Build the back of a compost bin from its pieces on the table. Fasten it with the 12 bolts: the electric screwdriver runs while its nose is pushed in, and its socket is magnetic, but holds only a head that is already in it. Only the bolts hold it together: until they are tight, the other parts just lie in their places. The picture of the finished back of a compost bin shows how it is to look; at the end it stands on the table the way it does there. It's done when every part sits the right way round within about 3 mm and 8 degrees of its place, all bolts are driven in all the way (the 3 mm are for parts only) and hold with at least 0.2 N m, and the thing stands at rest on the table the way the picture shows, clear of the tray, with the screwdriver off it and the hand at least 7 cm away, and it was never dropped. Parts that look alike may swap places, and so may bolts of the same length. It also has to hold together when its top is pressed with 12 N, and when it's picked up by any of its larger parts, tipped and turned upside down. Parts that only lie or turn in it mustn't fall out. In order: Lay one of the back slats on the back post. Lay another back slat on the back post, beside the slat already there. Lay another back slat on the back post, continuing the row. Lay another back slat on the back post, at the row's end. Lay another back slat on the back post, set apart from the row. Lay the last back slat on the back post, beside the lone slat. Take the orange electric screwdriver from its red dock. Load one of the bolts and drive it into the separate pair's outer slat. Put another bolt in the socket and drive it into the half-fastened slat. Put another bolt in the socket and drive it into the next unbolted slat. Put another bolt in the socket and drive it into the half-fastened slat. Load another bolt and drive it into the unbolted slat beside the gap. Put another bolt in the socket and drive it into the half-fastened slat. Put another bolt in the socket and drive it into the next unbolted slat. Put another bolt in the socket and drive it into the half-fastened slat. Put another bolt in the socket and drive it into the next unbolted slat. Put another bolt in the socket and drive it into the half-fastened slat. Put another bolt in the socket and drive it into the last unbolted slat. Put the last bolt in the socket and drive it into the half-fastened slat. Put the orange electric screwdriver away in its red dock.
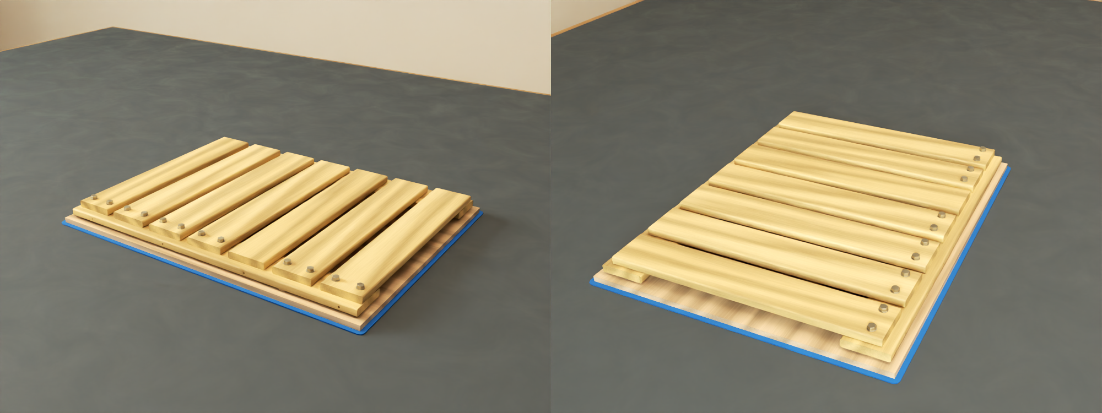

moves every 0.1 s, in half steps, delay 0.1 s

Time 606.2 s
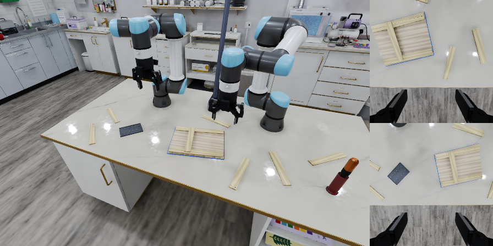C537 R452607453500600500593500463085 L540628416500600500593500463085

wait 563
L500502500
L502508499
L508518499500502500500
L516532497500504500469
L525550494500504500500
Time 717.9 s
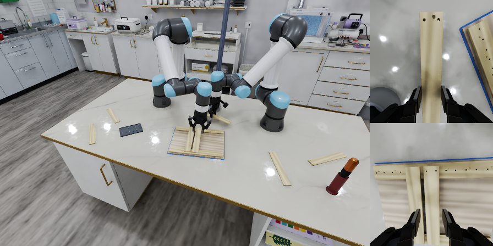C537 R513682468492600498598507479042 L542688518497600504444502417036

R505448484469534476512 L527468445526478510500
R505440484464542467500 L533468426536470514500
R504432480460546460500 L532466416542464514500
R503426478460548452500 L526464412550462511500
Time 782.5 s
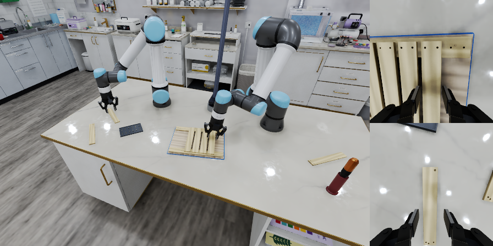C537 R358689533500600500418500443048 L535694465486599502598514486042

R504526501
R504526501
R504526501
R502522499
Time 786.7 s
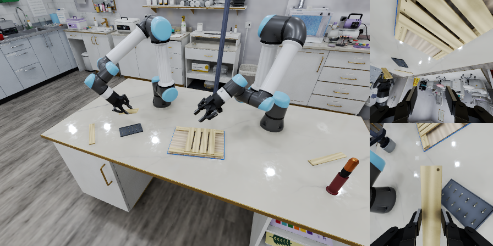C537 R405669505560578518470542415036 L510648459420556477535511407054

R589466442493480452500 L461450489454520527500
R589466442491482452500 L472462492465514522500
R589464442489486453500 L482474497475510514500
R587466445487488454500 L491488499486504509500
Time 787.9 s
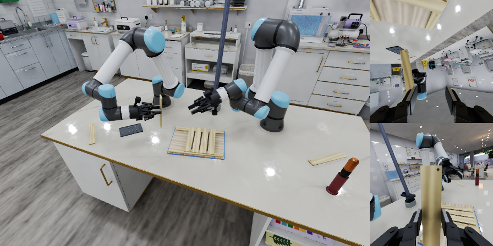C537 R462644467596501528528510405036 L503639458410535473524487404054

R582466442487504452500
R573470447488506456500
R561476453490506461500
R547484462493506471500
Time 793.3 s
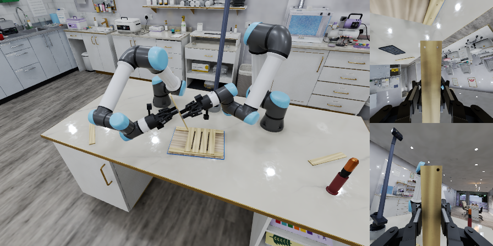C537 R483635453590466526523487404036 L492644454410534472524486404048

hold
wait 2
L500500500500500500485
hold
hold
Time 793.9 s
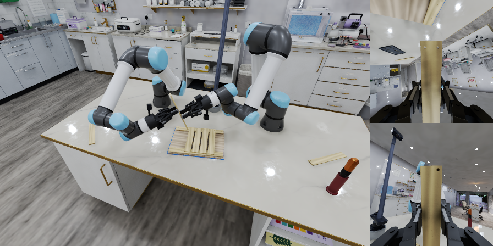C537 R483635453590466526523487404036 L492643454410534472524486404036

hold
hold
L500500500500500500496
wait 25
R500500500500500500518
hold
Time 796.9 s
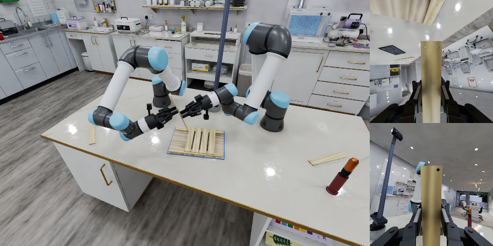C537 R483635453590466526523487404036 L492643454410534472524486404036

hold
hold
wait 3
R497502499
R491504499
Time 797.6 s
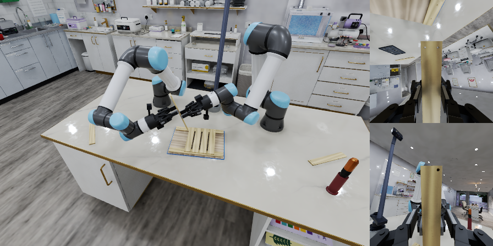C537 R483635453590466526523487404054 L492643454410534472524486404036

R478508497 L504500501
R462514493 L509498503
R450520489501500504500 L518494505
R442522489502500508500 L528492508502500499500
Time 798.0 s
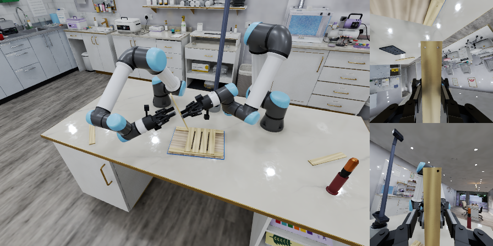C537 R477638452590466526523487404054 L493643454410534472524486404036

R438522497507498515500 L532500509509498495500
R434524504510494524500 L532510507516494491500
R426524513513494534500 L538526507529490485500
R418524520518496543500 L549542508539486479500
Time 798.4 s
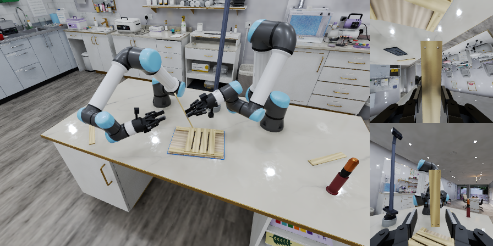C537 R462643451594477527527496404054 L500644456413540473527494404036

R409526523520496548500 L560554510550478473500
R402530523521498552500 L569562514557470467500
R402534521521500554500 L574566514557464463500
R402534521521504554500 L577570511554462460500
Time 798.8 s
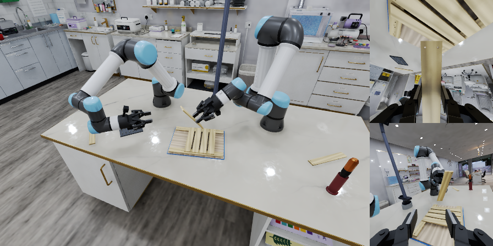C537 R442649456596507527525521406054 L514657458427566479545523414036

R400536523520506555500 L580570512552458458500
R398534524520508555500 L580566512547454458500
R402534523519512553500 L577560511541452458500
R400536523517516553500 L575558512537450457500
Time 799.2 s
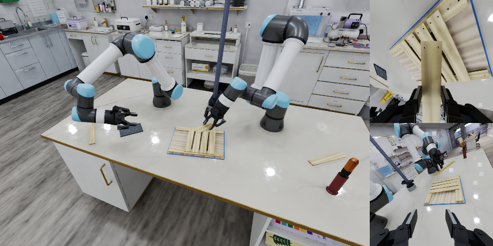C537 R420657461589539525507543410054 L531672461456589490578533446036

R402534523517518553500 L564554511529456459500
R398532522515520554500 L553554508522462464500
R400530521512520551500 L537552505513474475500
R398528524512524551500 L524550503507482483500
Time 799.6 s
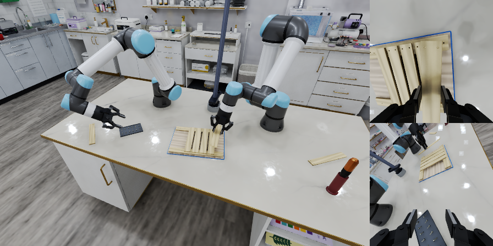C537 R397665466572567520475551417054 L544684463483599500596517479036

R400530523510526551500 L513536500503490491500
R402532523508526550500 L504520501
R398534524505528549500
R397530525503530547500 L500502500500500500500
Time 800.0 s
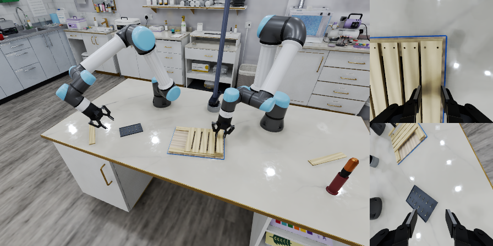C537 R375671471548587513443542430054 L547691464489599502598511486036

R394528523501534548500 L500500500
R400526521498534547500
R412528520495530544500
R421528515495526537500
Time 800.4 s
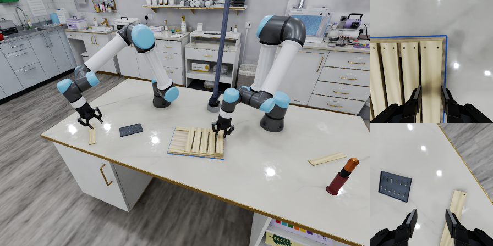C537 R353678476519598505417519448054 L547691464489599502598511486036

R438532511495520529500
R459536509496512520500
R478530505497506511500
R492520502498502507500
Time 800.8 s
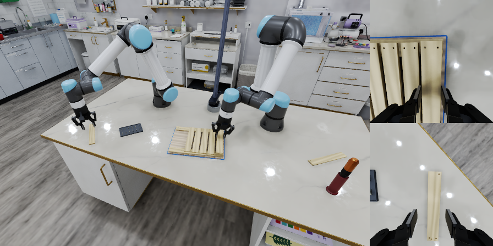C537 R340684479502600500408502460054 L547691464489599502598511486036

R498508501499500504500
hold
hold
hold
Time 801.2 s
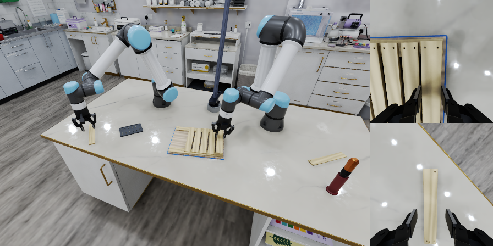C537 R340686479500600500408500461054 L547691464489599502598511486036

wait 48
L500502500
L500506500499500498500
L500508500499500496500
L500508500496500495500
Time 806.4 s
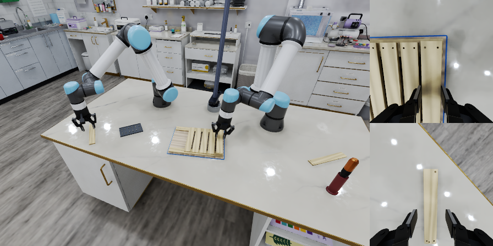C537 R340686479500600500408500461054 L547692464490599501598510486036

L500508500
L498508501
hold
L501502502
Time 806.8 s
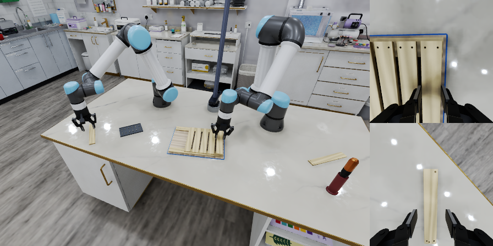C537 R340686479500600500408500461054 L546694464492600500599508486036

hold
hold
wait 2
L500502500499500498500
hold
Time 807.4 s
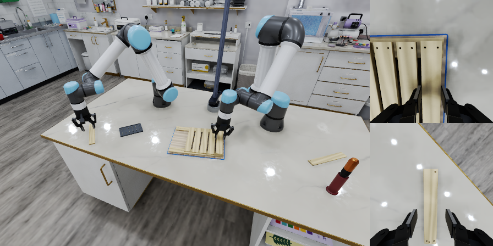C537 R340686479500600500408500461054 L547694464492600500599508486036

L500500500
hold
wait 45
L500500500500500500514
L500500500500500500506
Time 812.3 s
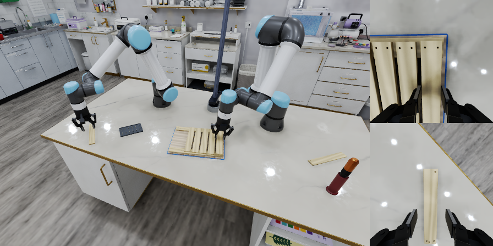C537 R340686479500600500408500461054 L547694464493600500599507486037

hold
hold
hold
hold
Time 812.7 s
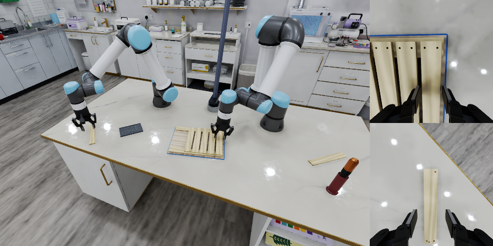C537 R340686479500600500408500461054 L547694464493600500599507485042

hold
hold
L500498500
L500496500
L500496500
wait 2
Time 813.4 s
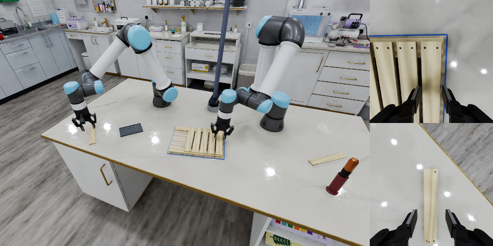C537 R340686479500600500408500461054 L547693464493600500599507485042

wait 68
R500502500500500500494
R501508502
R501516502
R501522502
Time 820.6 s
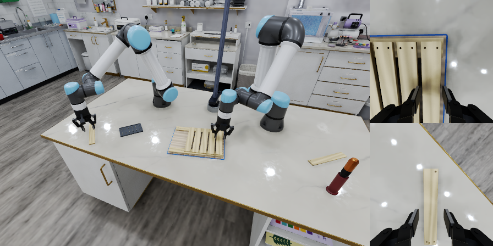C537 R340688479500600500408500461048 L547693464493600500599507486042

R501526502
R500528500
R500528500
R501526502
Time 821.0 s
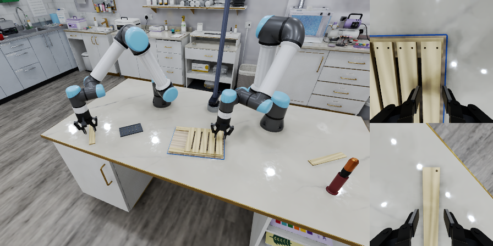C537 R340694479500600500408500461048 L547693464493600500599507485042

R501524502500502500500
R500518500
R502512499
R500508500
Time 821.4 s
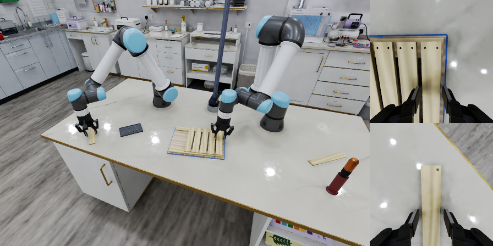C537 R340698480500600500408500461048 L547693464493600500599507485042

R500504500
R500502500
hold
hold
R500500500500500500485
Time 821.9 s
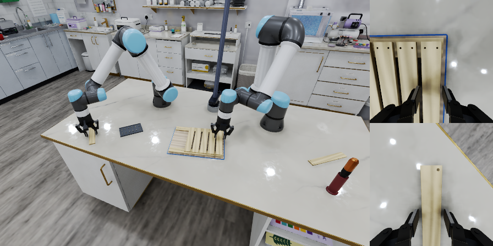C537 R340699480500600500408500461048 L547693464493600500599507486042

hold
hold
R500502500
hold
R500502500500500500496
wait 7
R500500500 L500498500
R500494500 L500494500
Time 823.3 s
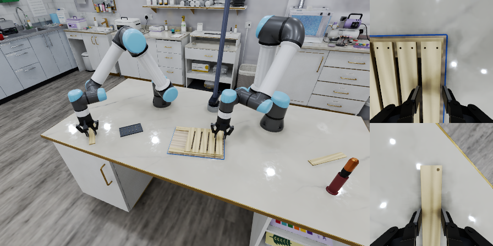C537 R340699480500600500408499461036 L547693464493600500599507485042

R500484500 L500486500
R500468500 L500472500
R503456501501498497500 L497460499501502502500
R510452499501496496500 L493456498497506505500
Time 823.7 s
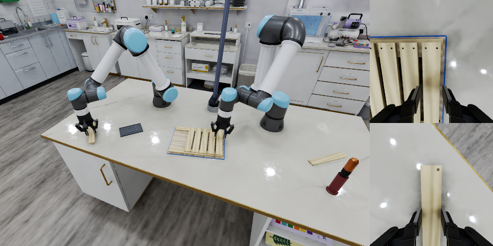C537 R340694480500600500408500461036 L547689464492600500599508485042

R524458497503492491500 L486456496495512510500
R541464491503486484500 L475456495492522519500
R561470487505482477500 L462452493486532528512
R579470485505476469500 L449446493479540534500
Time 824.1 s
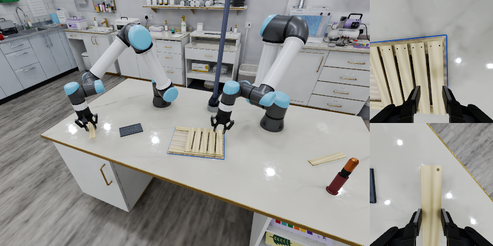C537 R347685479508600502412508454036 L542679463481598496594517472042

R591468483506472465500 L438440490472546538500
R598468484504470461500 L434436490465550541500
R601466482501470458500 L434434490459550542500
R603466482498470454500 L432430490453548542500
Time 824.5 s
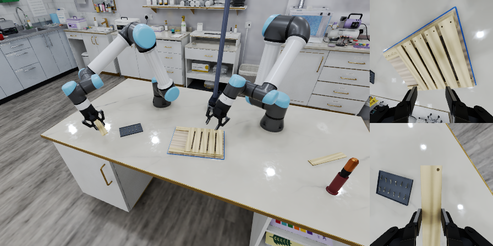C537 R367678475532594509428530437036 L529665461451586487571530436054

R605464481498470454500 L432430490448544542500
R605466479496472455500 L432432492446540540500
R600466479494474454500 L435438493444534537500
R600466479491476452500 L439442494448528533500
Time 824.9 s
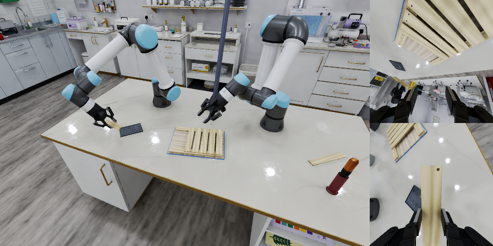C537 R390671471557581516456546423036 L514650459424561478539515409054

R600464479491476452500 L447448492453522530500
R601462480489478453500 L462462491463516522500
R603462480487482452500 L473478494476510516500
R604462477484484450500 L484488497487506511500
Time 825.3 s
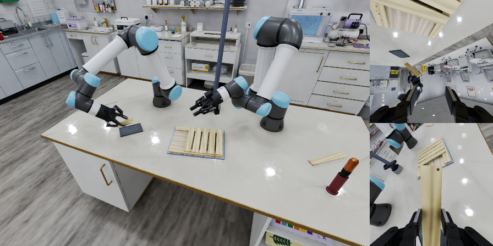C537 R412662467577560523487550414036 L505640458412539474524490403054

R602464478484484450500 L493496498494502506500
R601464480484486450500 L497500499
R601462480482490451500
R603462480482492449500
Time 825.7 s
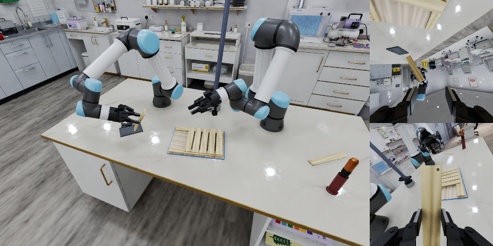C537 R434654462590534527513538409036 L503639457410535474523487404054

R599466481482494451500 L500500500
R596466480482498451500
R594464478480500452500
R594464480480502452500
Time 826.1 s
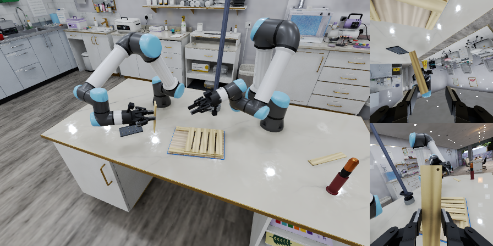C537 R456646458596505528527518405036 L503639457410534474523487404054

R597464482482504451500
R589468484484506455500
R575474486485506461500
R557480488490506470500
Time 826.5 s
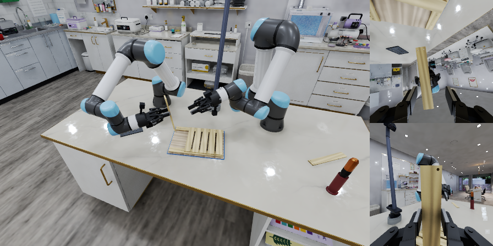C537 R476638455594478527527495404036 L503639457410534474523487404054

R539486492493504479500
R522494495496502489500
R510498497498502494500
hold
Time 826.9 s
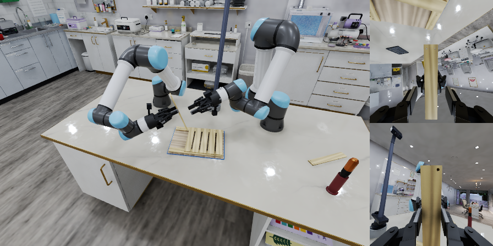C537 R483636453591467526523487404036 L503639457410534474523487404054

hold
hold
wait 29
L498500501500500500494
L491502499
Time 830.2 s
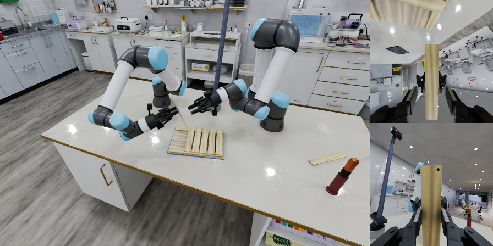C537 R483636453591467526523487404036 L503639457410534474523487404054

L486506494
L481508492
L477508493498500501500
L474510491
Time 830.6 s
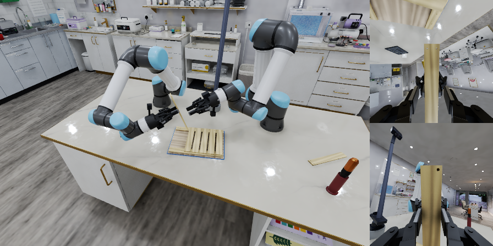C537 R483636453591467526523487404036 L499640456410534474523487404048

L474510491499498503500
L477510493
L482508495
L486506494500500500500
